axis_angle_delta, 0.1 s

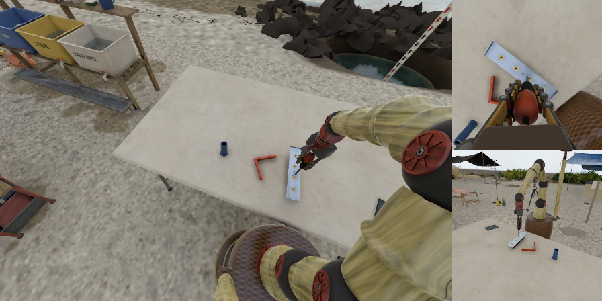R 461 -97 182, 1 1 -100, -83 -56 -2, 31. Base. Camera 44 201 874, 52 8 -85, 16 -99 0

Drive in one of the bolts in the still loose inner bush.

position: -0.2 0.0 0.1; gripper: 1.5
